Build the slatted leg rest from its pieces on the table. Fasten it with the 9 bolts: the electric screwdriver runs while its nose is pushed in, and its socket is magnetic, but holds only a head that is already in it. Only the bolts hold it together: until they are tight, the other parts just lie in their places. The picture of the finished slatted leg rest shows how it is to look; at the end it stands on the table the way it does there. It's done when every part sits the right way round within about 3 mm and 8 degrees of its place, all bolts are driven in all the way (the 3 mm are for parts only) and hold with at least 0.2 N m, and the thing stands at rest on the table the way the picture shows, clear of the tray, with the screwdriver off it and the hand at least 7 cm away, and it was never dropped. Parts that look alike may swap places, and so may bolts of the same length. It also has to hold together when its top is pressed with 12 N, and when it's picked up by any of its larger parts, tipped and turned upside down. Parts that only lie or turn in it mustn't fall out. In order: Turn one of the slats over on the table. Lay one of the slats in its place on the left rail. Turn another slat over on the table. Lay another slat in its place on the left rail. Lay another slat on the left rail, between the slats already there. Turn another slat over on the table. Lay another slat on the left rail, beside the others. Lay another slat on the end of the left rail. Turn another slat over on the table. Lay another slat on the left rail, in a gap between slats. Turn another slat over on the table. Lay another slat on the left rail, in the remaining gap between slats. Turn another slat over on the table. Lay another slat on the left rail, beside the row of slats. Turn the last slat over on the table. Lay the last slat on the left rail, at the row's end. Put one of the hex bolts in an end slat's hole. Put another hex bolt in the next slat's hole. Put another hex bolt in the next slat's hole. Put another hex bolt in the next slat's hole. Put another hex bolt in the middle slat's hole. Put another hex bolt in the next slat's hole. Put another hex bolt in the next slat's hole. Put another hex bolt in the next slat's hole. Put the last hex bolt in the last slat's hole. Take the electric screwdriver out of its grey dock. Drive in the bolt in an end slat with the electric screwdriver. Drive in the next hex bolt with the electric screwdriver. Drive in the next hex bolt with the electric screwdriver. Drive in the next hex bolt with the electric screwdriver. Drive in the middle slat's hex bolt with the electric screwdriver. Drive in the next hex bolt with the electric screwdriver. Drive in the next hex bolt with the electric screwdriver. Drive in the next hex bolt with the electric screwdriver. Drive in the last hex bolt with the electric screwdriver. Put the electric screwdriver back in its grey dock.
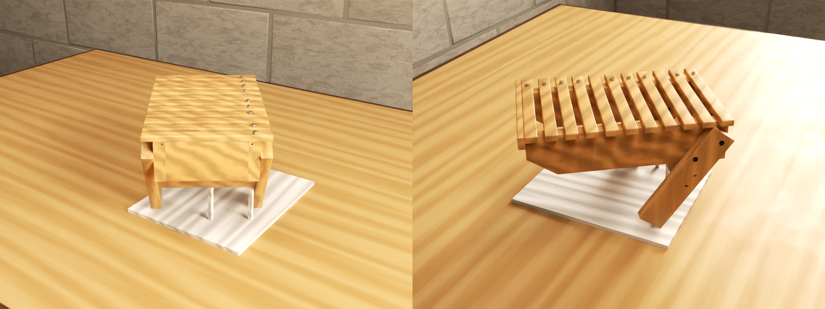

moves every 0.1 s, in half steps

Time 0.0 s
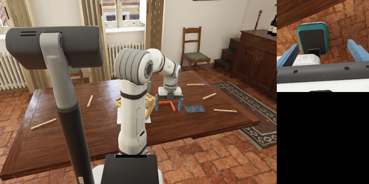C530 R540650453497600500600503500110e497554378

hold
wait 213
R497500501500500500460
R487502501500498500460
R472504503500496500460
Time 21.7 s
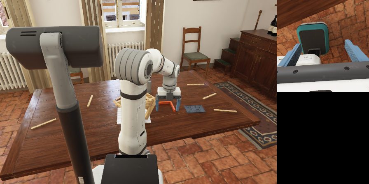C530 R538650453497600500600503501093e497554378

R446508505500494500460
R422512508500492500461
R407512509500490500500
R400512512500488500500
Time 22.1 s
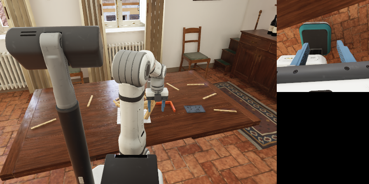C530 R521652455498600500600502507057e495554374

R397514513501486503500
R394518510501486503500
R393520508499488502500
R392520509500488500500
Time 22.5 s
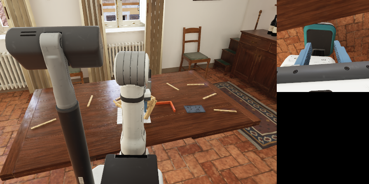C530 R499656457498600499599502516050e496554373

R393520512502488501500
R391520511501488503500
R392520509501488503500
R392522509499488502500
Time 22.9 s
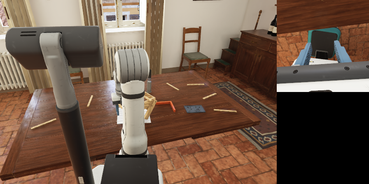C530 R476661459498600499597502525050e495554379

R393522512499488502500
R392520514501486503500
R392514514501486503500
R393512512501488503500
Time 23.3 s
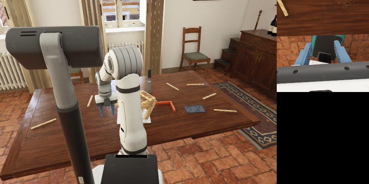C530 R453664461498600499594502534050e490555389

R390514513499488502500
R389518514499488502500
R388518511502488501500
R393518508502488501500
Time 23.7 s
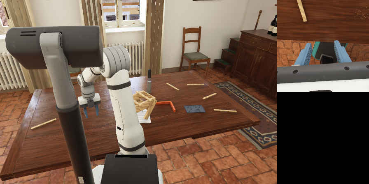C530 R430668463498600499591502542050e479558398

R400518505501488503500
R408518508499488502500
R424514509499492502500
R439510507501494503500
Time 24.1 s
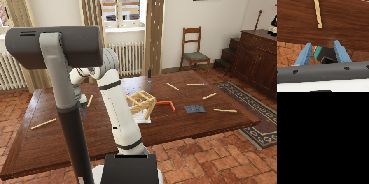C530 R412671464498600498587503549050e468563405

R462506506501496503500
R478504504500496500500
R491502503500498500500
hold
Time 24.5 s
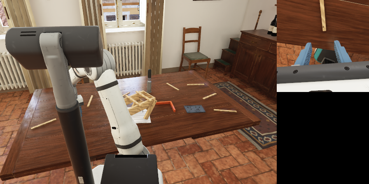C530 R408672465498600498586503550050e464565408

hold
R500500500
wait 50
R500500500500500500476
R497508505498500499500
R493520514495500497500
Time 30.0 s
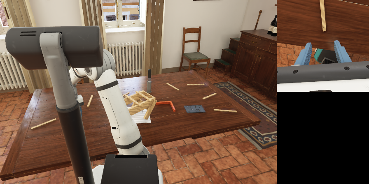C530 R408672465498600498586503550046e464565408

R484538530489500495500
R476552546484500492500
R470566555481498489500
R466574557479498488500
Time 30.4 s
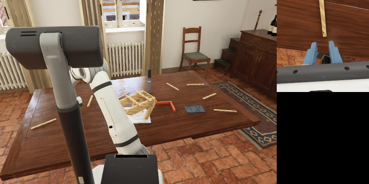C530 R403683474504599487586503551026e454576421

R466578557479500488500
R470578559479500488500
R471578557479500488500
R470574555481498489500
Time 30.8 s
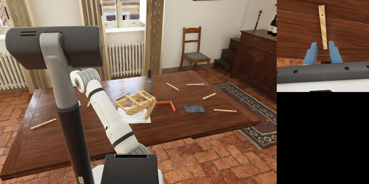C530 R396699486513595471586503550026e441599439

R473566547483498489500
R479558539488500492500
R488552525493500496500
R495548514
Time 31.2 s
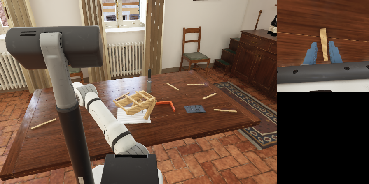C530 R392712494519591462586503551026e435624449

R499536504500500500500
R500522500
R500508500
hold
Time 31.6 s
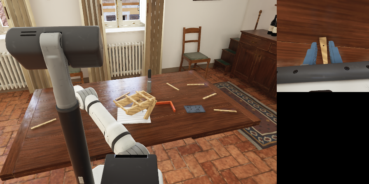C530 R392718495519591462586503551026e434628450

R500500500
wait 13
R500502500
R500508500
R503510499
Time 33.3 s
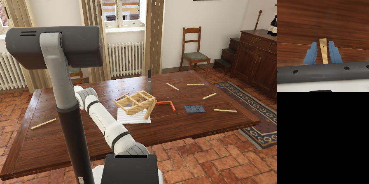C530 R392719495519591462586503551026e434628450

R503510499
R502506501
R500504500
R500502500
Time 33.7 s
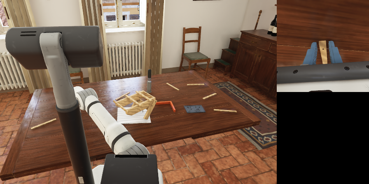C530 R392720495519591462586503551026e434629450

hold
R500500500500500500486
hold
hold
hold
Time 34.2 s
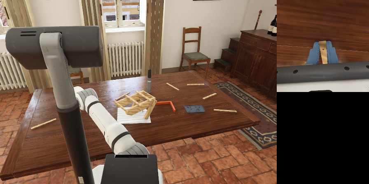C530 R392720495519591462586503551015e434629450

hold
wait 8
R501496498
R501484498500502500500
R504472498503506502500
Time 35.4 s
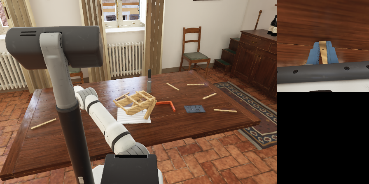C530 R392718495519591462587503550015e434628450

R506466499510514507500
R507464497518520510500
R511462495522524510500
R513462495523526508500
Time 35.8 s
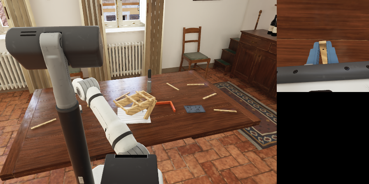C530 R394711494507596473593503536015e439612446

R513462495523528508500
R512462496524528507500
R514462497525528505500
R513462499525528505500
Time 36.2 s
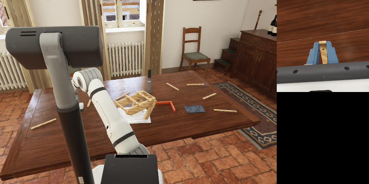C530 R397703494499599490599503517015e445596439

R513462499525526502500
R514464500526526501500
R514466500526528501500
R517468500524528500500
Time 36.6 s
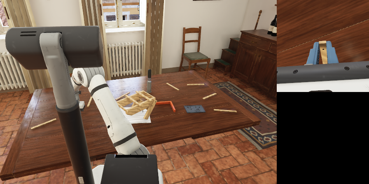C530 R400696494497600509600503497015e450585431

R517470500526528498500
R514472497527526496500
R512474496526526494500
R514476497524528492500
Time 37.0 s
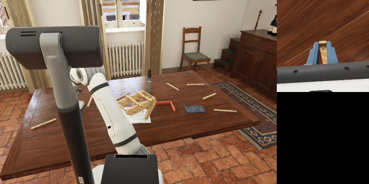C530 R403690494504596528598502478015e451578423

R516474498524528492500
R517474497524528492500
R515474496524528490500
R514478497523528487500
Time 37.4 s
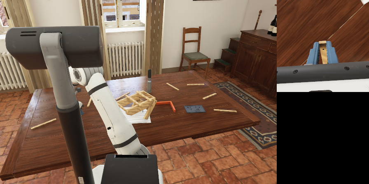C530 R407684494517589542591502459015e450576418

R513480499523528487500
R514482497523528487500
R516484498522528486500
R516484498520528485500
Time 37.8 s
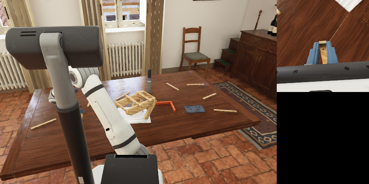C530 R410681494535579551581501441015e446578416

R516486498520528485500
R517490497520528482500
R517492497518528481500
R518494498516526480500
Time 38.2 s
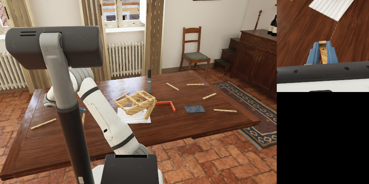C530 R414678493555566551567501426015e440582418

R518494498517526478500
R518494495518524476500
R518498495518520473500
R521502495517514471500
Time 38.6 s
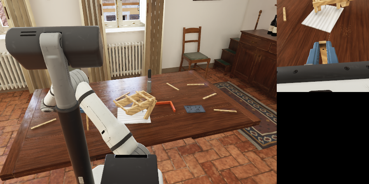C530 R418677492573548548555500416015e433590421

R521506495519506469500
R511510491520502467500
R489518481519500469500
R462526470513500477500
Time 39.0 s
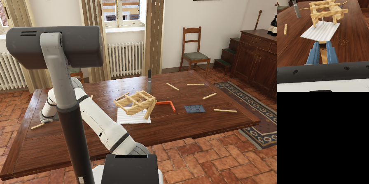C530 R418680489582524552553500415015e426600422

R444530462506500492500
R436532459496500507500
R438536460485500522500
R444536465481500531500
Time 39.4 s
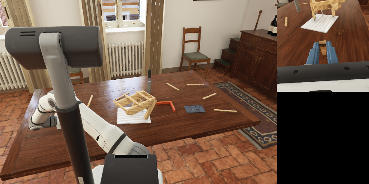C530 R405687481580531551554500416016e418608418

R454532471479500534500
R460528478479500534500
R463526480479500534500
R466526482479500534500
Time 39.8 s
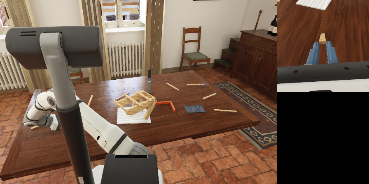C530 R397693476570557544554500416016e419604416

R471528485479500534500
R476530489481500535500
R478532490481500535500
R478532490480500533500
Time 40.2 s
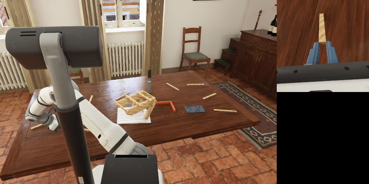C530 R391700473553578535553502415016e423599416

R482532490480500533500
R482532490479500534500
R484534492479500534500
R484538492480500533500
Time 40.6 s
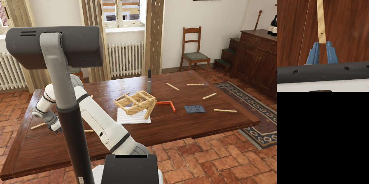C530 R387708471533592522553502415016e427595419

R484540492480500533500
R487540491480500533500
R494540491483500532500
R498536492485502529500
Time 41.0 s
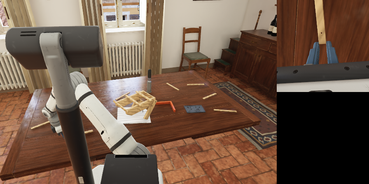C530 R385716469511599510552503415016e431594423

R498530496486502524500
R496524499488500518500
R497518501492500512500
R498510499
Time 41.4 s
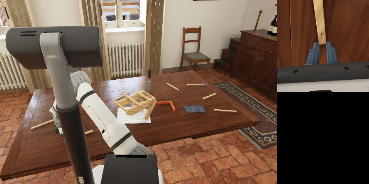C530 R384721469499600502551503414015e434594426

R498504499499500502500
R500502500499500502514
R500500500499500502513
hold
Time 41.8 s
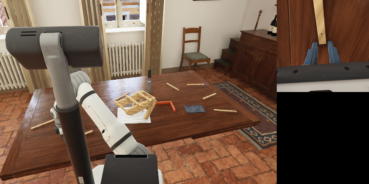C530 R384721469498600502551503414027e434595427

hold
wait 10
R500496500
R500490500
R505482503
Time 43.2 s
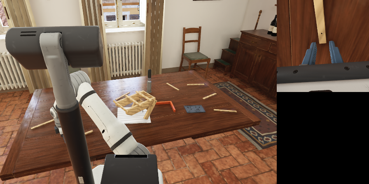C530 R384720469498600502551503414028e434594427

R518478510
R528480516
R532488517
R529496515
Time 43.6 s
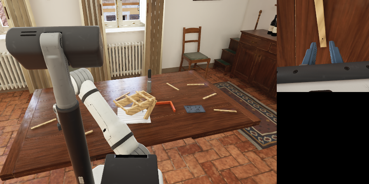C530 R389717471498600502551503414028e438591427

R521500512
R512500508
hold
R502498501
